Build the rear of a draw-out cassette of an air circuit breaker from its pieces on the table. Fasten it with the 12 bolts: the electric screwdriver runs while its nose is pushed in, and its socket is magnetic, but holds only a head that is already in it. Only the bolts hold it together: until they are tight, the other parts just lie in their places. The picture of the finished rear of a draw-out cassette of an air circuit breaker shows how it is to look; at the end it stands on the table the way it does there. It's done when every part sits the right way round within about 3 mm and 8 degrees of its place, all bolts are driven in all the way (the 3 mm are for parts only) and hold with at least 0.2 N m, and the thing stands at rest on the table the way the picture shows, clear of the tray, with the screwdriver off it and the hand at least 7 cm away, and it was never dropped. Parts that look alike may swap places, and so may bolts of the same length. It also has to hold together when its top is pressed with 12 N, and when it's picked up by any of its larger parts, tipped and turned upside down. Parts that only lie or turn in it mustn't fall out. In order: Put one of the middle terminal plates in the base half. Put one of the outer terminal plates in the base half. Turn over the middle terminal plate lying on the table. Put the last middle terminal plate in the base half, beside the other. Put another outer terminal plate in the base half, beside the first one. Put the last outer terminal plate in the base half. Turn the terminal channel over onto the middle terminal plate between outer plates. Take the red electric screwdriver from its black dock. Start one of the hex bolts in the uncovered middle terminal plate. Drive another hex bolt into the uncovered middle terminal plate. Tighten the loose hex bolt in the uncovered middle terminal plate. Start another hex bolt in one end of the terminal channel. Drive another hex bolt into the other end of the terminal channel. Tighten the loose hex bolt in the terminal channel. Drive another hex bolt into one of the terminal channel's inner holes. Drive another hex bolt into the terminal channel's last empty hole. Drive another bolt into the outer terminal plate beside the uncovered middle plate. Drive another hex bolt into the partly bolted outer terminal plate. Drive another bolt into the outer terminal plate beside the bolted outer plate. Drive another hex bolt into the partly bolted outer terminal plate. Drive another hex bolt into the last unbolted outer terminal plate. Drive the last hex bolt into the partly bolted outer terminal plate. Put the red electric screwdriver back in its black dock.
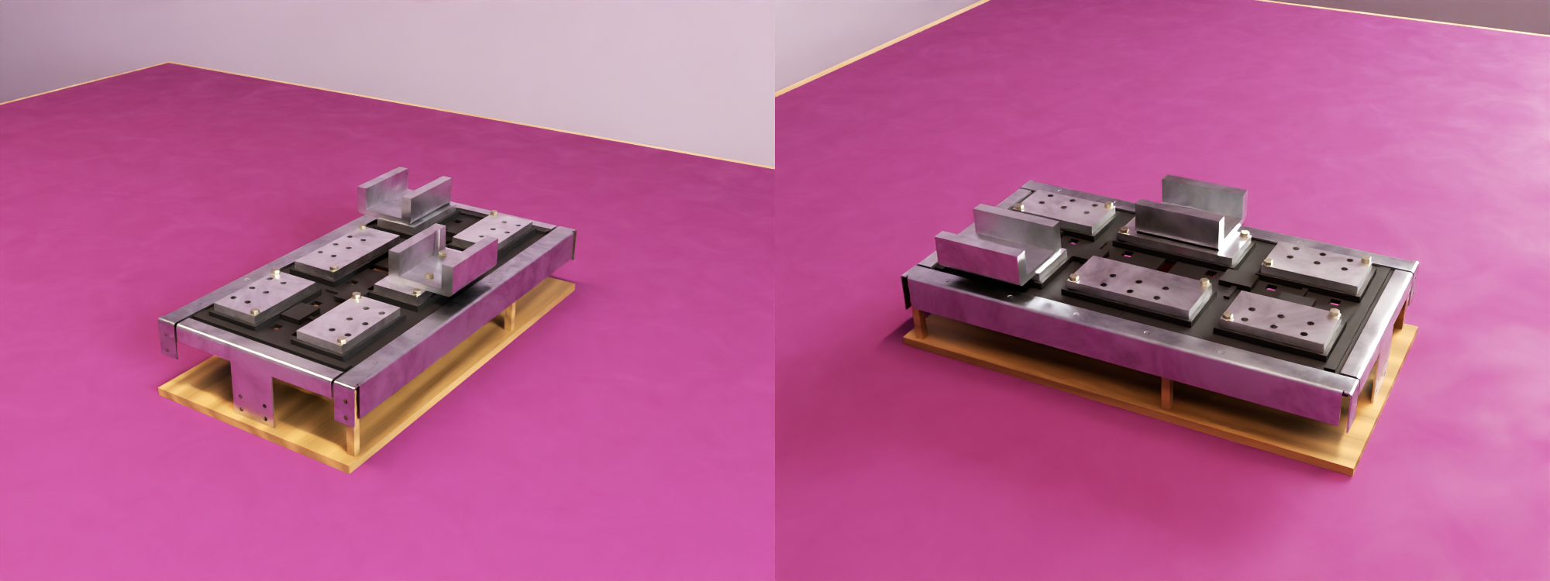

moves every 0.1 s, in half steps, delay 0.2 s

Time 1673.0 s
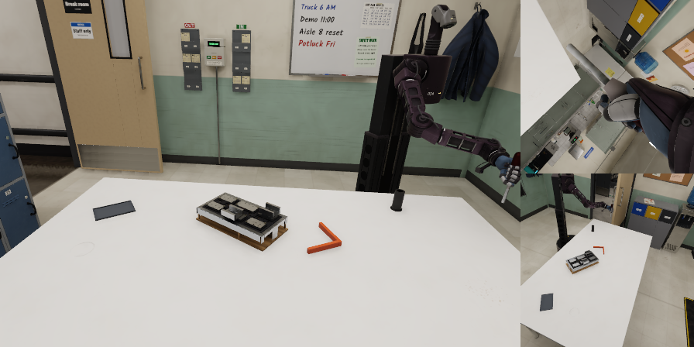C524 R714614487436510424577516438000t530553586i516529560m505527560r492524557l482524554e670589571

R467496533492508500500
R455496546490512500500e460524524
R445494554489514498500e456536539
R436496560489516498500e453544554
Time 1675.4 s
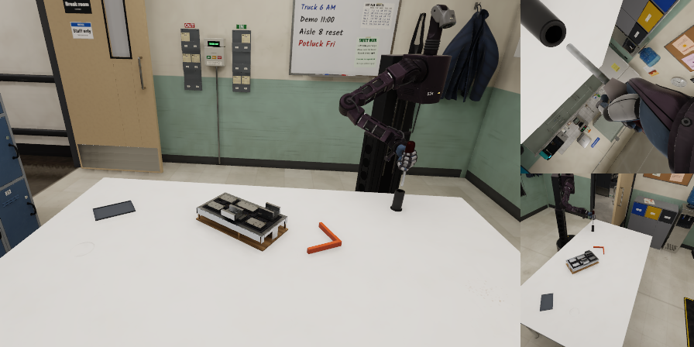C524 R641620530437510423577515438000t530553586i516529560m504527560r493524557l482524554e606579617

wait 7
Rm500511490r499511488
hold
hold
R502504500
R502514500502500500500
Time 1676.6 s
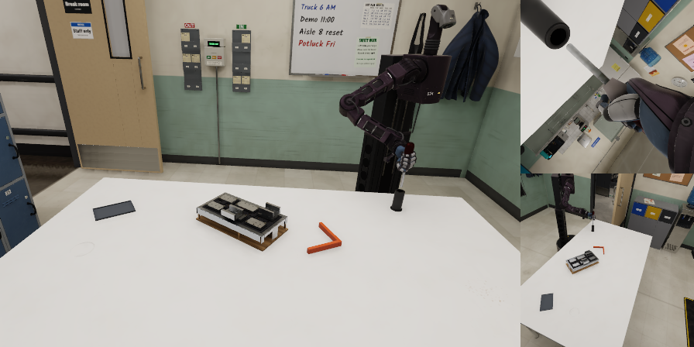C524 R641621530437509423577515438000t530553586i516529560m505527560r493524557l482524554e606580617

R500528500e508514500
R500540498
R501550498l500511484
R502558501
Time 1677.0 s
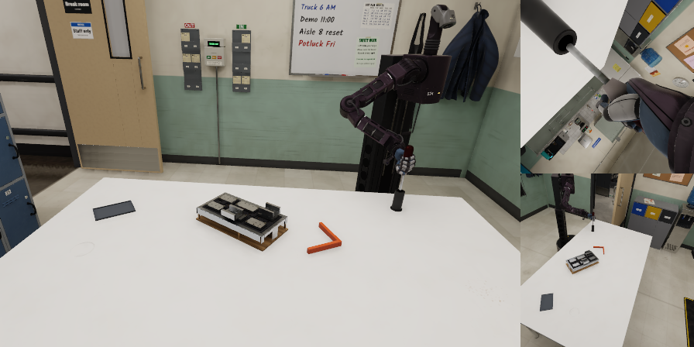C524 R640625530436510423577516438000t530553586i516529560m505527560r493524557l482524554e607582618

R505558503r498512489
R504556501
R502548500
R502536500
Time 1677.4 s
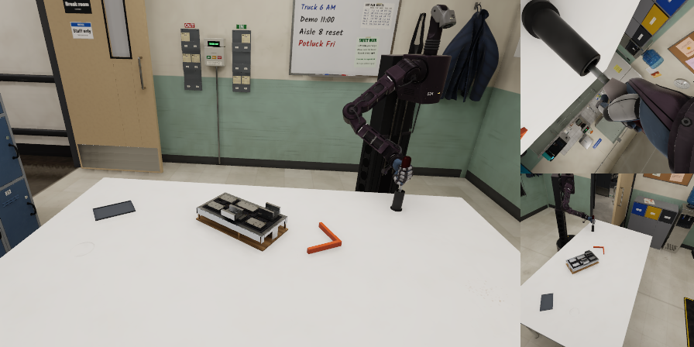C524 R641637530436510423577516438000t530553586i516529560m505527560r493524557l482524554e612590620

R502520500
R502508501
hold
hold
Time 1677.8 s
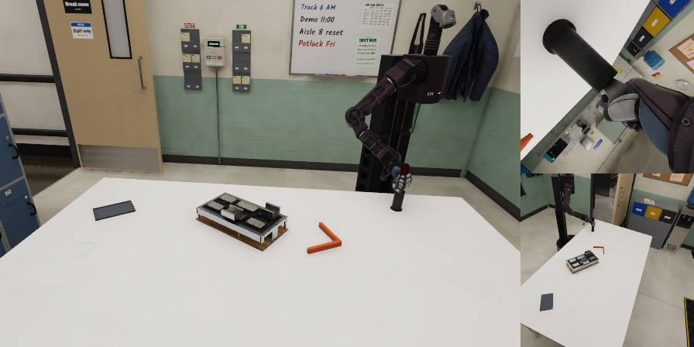C524 R641644529436510423577516438000t530553586i516529560m505527560r492524557l482524554e617595621

hold
Rr499512489
hold
R500504502
R500508500
R502510500l499510485
R502508500
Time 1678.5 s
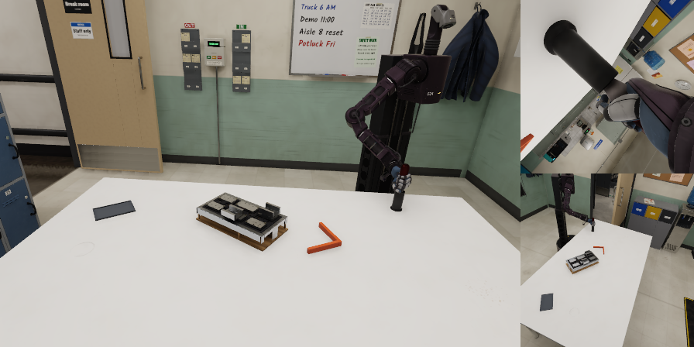C524 R640644529437510423577516438000t530553586i516529560m505527560r493524557l482524554e617595621

R500508502
R500510502
R502498500
R500498502
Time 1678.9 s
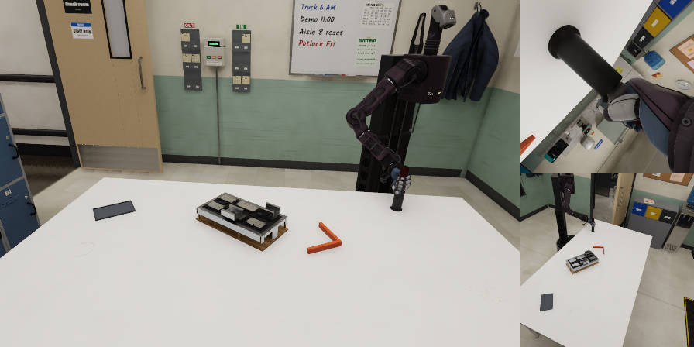C524 R641646529436510423577515438000t530553586i516529560m505527560r493524557l482524554e618596621

hold
hold
Rl499510484
hold
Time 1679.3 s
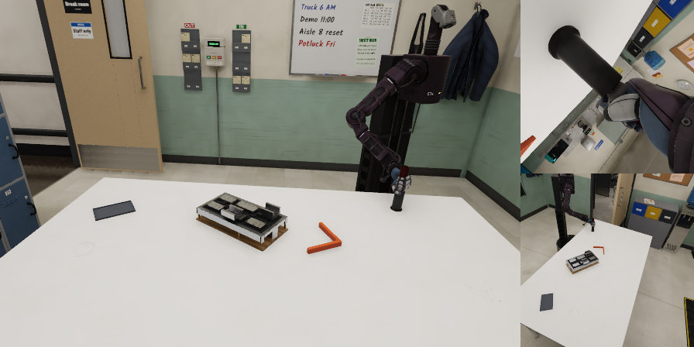C524 R641646529436510424577515438000t530553586i516529560m505527560r493524557l482524554e618596621

hold
R500500500i501506494m500504495r499505494l499507492
Rt499499501i501503499m500504496
Rt497487511i501503519m500503506r499504501l501503495
Rt493465519i501520539m499520532r499508522l501502505
Rt489452516i502546541m499542542r497532541l498516528
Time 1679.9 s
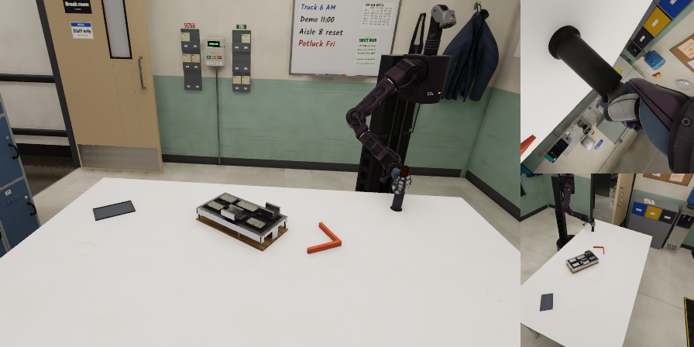C524 R641646530436510424577515438000t530553587i517530562m505528562r492525558l480526556e618596621

Rt487454506i502551523m499556532r495560538l496546532
Rt490469499i500536503r498555520l495555520
Rt493484497i499517497m500517501l498543500
Rt496492498i499508498m500508499r502512498l501517496
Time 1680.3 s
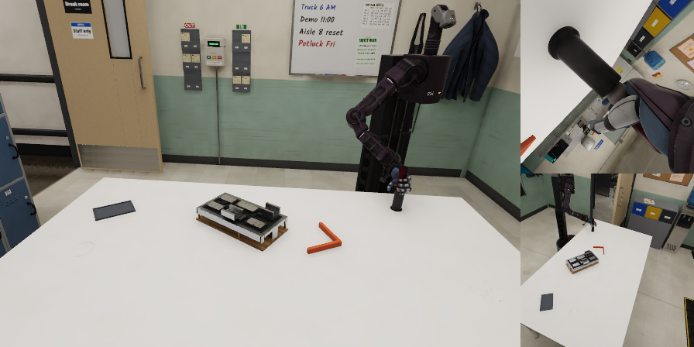C524 R641645530436511424577515438049t520507606i519571607m503566605r489556600l478543586e618596621

Rr501504499l501506497
hold
R503500503m500502500l500503498
R507498513l500503499
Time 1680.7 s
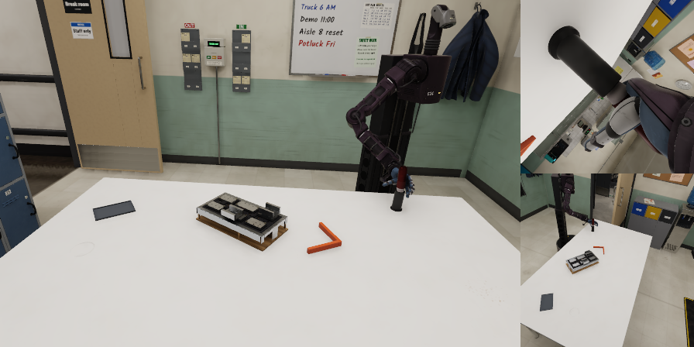C524 R641645530437511423577515438081t513490603i518589604m503588605r490589602l477584588e618596621

R518498523
R531496534
R543496543
R547492551
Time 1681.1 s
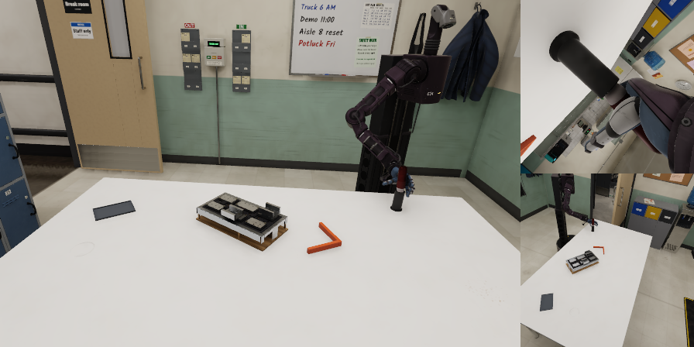C524 R642645532436511424577515438081t513489603i518589604m503590605r490590602l476588586e618596622

R547490552
R546490555
R543486551
R536480541
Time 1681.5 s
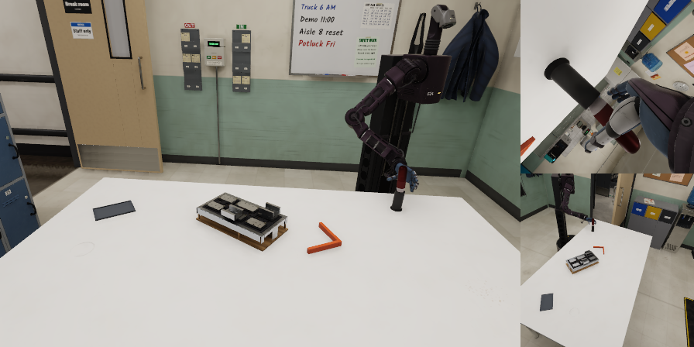C524 R650644541437511423577516438081t513489603i518589604m503590605r490590602l476588586e619598628

R527472528
R516462517e488488503
R508458506
R504464501
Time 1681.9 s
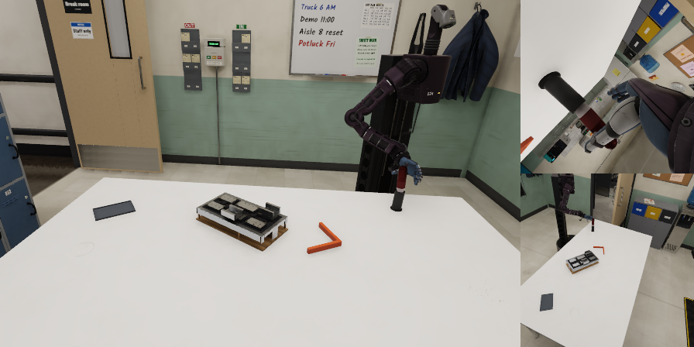C524 R658640550437511423577516438081t513489603i518589604m503590605r490590602l476588586e620599633

R502474500
R502488500
hold
hold
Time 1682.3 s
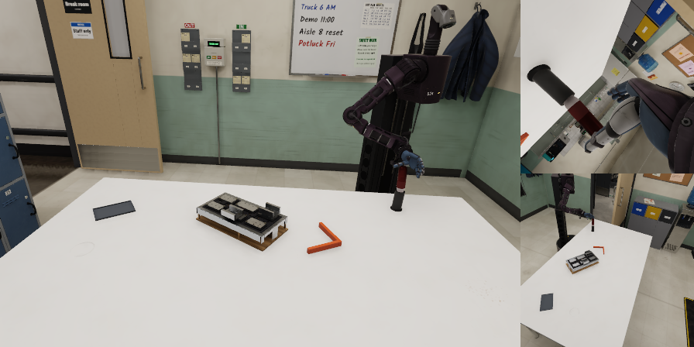C524 R658633551437511423577516438081t513489603i518589604m503590605r490590602l476588586e617596633

hold
hold
hold
hold
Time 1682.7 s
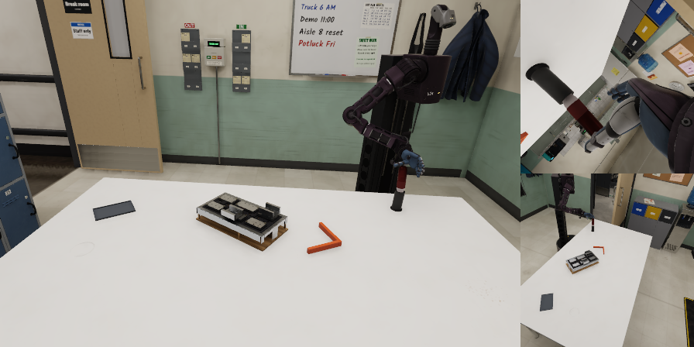C524 R658633551437510423577516438081t513489603i518589604m503590605r490590602l476588586e617596633

hold
hold
hold
hold
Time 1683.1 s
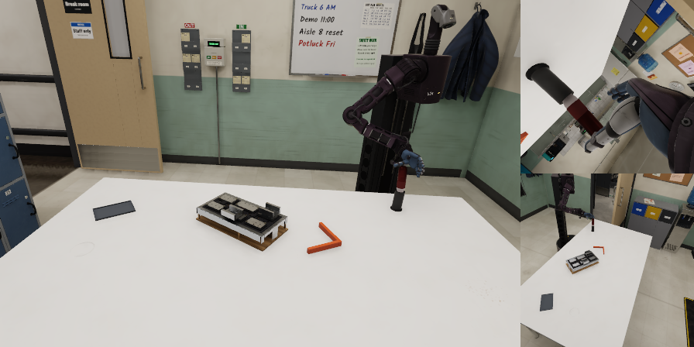C524 R658633551437510423577516438081t513489603i518589604m503590605r490590602l476588586e617596633

done
